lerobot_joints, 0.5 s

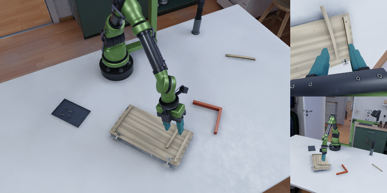R joints -3 25 2 104 -6 40 47, 478 48 105, 29 7 -95, 79 54 28, 46. Camera 854 -260 967, -53 26 -81, 45 90 0
{"j1.pos": -3.2, "j2.pos": 25.0, "j3.pos": 1.5, "j4.pos": 103.7, "j5.pos": -6.2, "j6.pos": 39.7, "j7.pos": 47.5, "grip.pos": 49}

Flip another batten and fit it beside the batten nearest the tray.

{"j1.pos": -8.9, "j2.pos": 36.7, "j3.pos": -5.7, "j4.pos": 84.0, "j5.pos": -21.2, "j6.pos": 66.0, "j7.pos": 48.0, "grip.pos": 61}
